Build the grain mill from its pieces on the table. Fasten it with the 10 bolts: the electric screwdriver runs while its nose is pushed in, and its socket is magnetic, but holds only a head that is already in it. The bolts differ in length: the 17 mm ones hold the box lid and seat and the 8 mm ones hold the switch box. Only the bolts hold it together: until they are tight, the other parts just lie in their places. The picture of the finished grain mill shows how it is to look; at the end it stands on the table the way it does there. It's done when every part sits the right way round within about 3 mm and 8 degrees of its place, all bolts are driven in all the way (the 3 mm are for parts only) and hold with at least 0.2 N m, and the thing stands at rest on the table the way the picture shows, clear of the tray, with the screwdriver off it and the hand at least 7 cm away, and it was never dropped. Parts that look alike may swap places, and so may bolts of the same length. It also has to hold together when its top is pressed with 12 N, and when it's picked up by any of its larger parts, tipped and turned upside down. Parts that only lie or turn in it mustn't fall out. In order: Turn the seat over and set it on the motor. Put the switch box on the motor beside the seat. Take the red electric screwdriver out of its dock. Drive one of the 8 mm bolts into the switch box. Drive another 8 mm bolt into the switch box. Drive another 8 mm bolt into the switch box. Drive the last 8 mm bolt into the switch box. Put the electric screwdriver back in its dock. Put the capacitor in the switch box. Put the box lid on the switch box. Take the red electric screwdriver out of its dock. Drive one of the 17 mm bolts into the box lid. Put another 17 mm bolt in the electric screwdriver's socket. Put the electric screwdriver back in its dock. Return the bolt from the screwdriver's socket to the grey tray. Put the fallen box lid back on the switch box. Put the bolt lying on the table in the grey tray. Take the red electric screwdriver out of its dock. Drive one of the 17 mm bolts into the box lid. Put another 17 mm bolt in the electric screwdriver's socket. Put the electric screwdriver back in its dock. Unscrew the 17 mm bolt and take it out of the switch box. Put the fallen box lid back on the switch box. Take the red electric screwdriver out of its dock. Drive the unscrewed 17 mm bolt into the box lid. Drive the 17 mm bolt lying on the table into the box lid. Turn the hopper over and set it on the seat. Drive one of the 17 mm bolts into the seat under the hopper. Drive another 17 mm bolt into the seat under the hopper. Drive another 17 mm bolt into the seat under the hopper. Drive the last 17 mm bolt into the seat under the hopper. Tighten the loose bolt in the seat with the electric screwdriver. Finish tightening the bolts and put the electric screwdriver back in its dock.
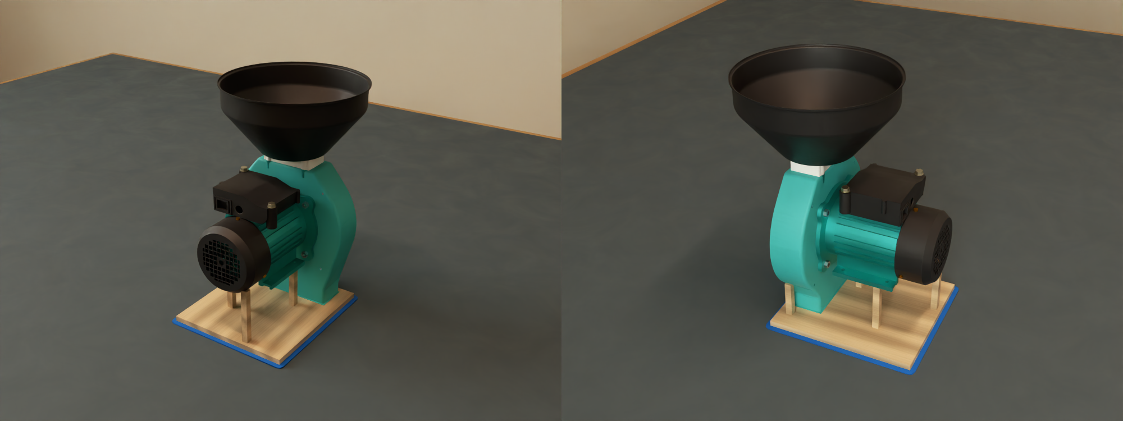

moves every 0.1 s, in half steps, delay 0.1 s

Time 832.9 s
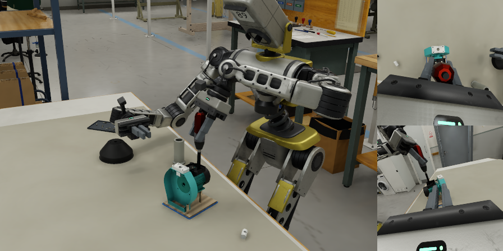C522 R468638563554498416416500446009e486657659 L506625532454585476453500588030e595590513

hold
hold
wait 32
L500508500
L500504500
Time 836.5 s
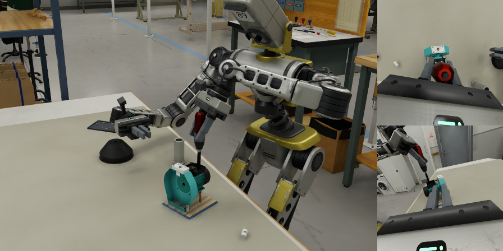C522 R468638563554498416416500446009e486657659 L506625532454585476454500589030e595590513

L500496500e500490502
L500488500
L500480500
L500470500
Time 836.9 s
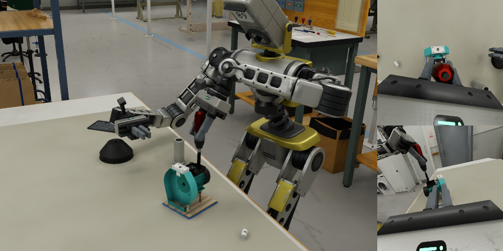C522 R468638563554498416416500446009e486657659 L506624531454586476454500589030e595589513

L500476502
L500484500
L500490500
hold
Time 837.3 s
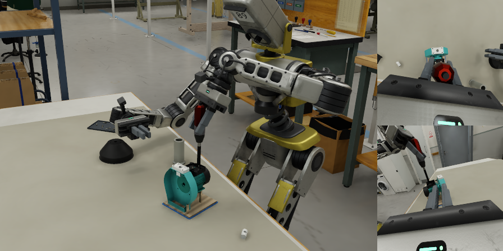C522 R468638563554498416416500446009e486657659 L506619531454586476454500589030e595586514

hold
hold
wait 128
R500496500 L500496500
R500486500e500488502 L500484500e500484500
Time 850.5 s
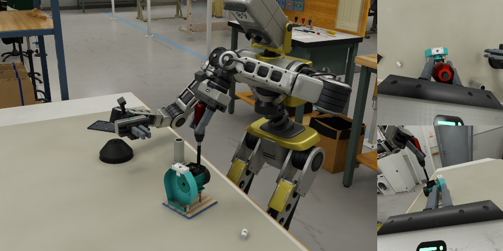C522 R468638563554498416416500446009e486657659 L506619531454586476454500589030e595586514

R500470500e500470502 L500466502e500466500
R502456502e502456502 L502454502e500452500
R500450502e502448500 L502448500e500446500
R500450500e502448500 L500448500e500448500
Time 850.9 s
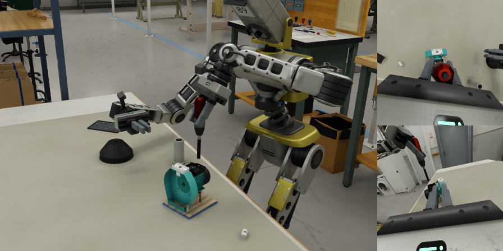C522 R468630563554498416416500446009e486649659 L506611531454586476454500589030e595577514

R500456500e502452500 L500454500e498456498
R500470500e504462500 L500468500e498468498
R500486500
hold
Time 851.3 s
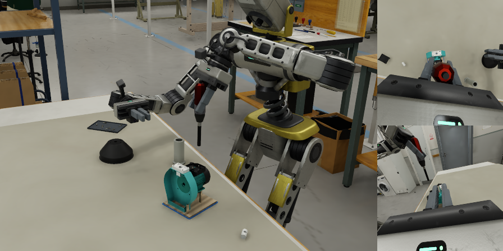C522 R468621563554498416416500446009e486641659 L506603531454586476454500589030e595570514

R500500500
hold
hold
L500496502
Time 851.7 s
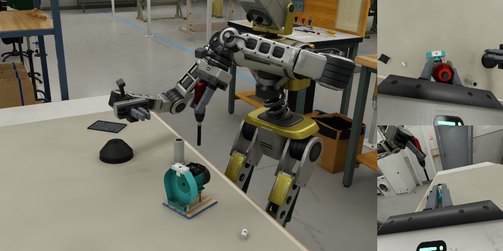C522 R468622563554498416416500446009e486641659 L506603531454586476454500589030e595570514

hold
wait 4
Re482486522
Re466472538
Re464468540
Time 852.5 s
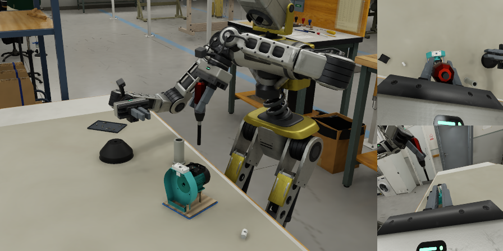C522 R468621563554498416416500446009e483638664 L506603532454586476454500589030e594570514

Re466466534
Re467462530
Re469460528
Re471460524
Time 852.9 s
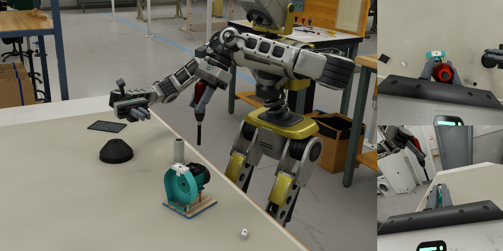C522 R468621563554498416416500446009e475630670 L506603532454586476454500589030e595570514

Re474460519
Re476460515
Re477458513
Re479458511
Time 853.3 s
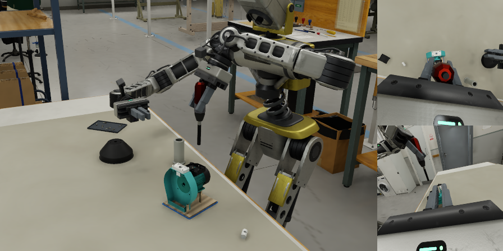C522 R468622563554498416416500446009e470621674 L506603532454586476454500589030e595570514

Re481460506
Re484466504
hold
hold
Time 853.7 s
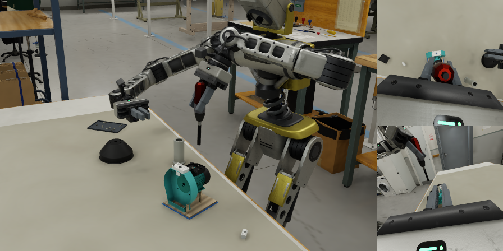C522 R468621563554498416416500446009e467614675 L506603532454586476454500589030e595570514

hold
hold
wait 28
R497502506500500504500 L499500506500504498500
R491504513503502510500 L498504516500512496500
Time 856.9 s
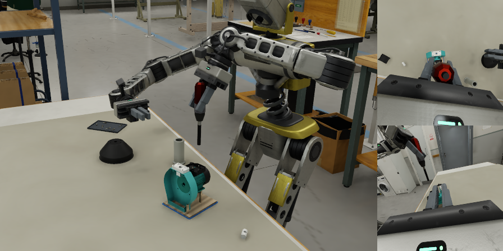C522 R468622563554498416416500446009e467614675 L506603532454586476454500589030e595570514

R485506526507502521500e497488527 L494508535499524492500
R476510539510502533500e500486534 L490514552501534488500
R466512550513502543500e503484542 L486518566500544486500
R461516559516502550500 L485520576500552486500
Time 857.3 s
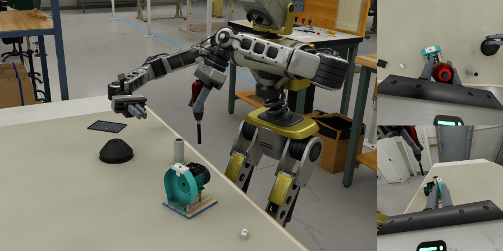C522 R462624571550517415417483447009e467611683 L503606543457590488479503598030e589571515

R459518563518498552500 L485522578500556486500
R457516565518496552500 L485522578501558488500
R458516567520492552500 L485522578503558492500
R458514567522490552500 L485520580505558495500
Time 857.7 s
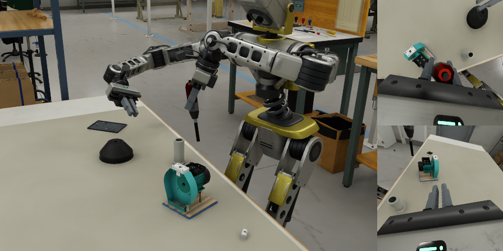C522 R454627584541544420428462442009e466604690 L500611558463593504518503598030e581573518

R458516567524488550500 L485520580506558497500e458516519
R456516568524486550500 L485520578506558499500
R458512567526482547500 L485518578506556501500
R458512569527480545500 L485520578508556503500
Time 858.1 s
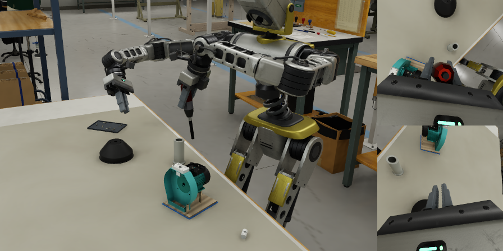C522 R444631599526571434452450428009e467597697 L497616576471593523559498581030e572577522

R458514569529480543500 L485520578509558507500
R456514570531478541500 L487520578511558509500
R456512570531476539500 L489522574511552509500
R456510570533476538500 L488524566511546511500e467530530
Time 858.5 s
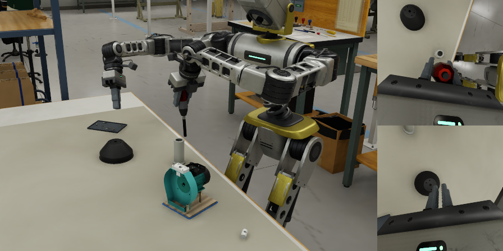C522 R433634617506590458485459410009e468593701 L493621595482589542590497544030e560587530

R456510570536474536500 L490530552509536509500
R456508570538474532500 L494538535507524507500
R459508565536476528500 L496546521502514504500
R465506559533478524500 L501552508
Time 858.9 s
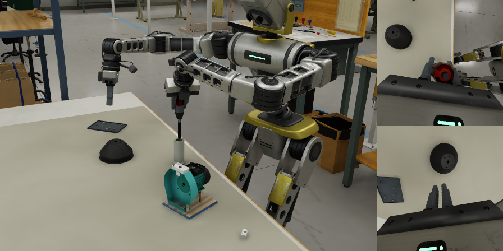C522 R423636632488598484511485402009e469591702 L492630604487586550597500524030e556594534

R475504545524482517500 L500556500500500500500
R483502528515490510500 L500558498
R491502513509496505500 L500556498
R498500502504498502500 L502548500e506520501
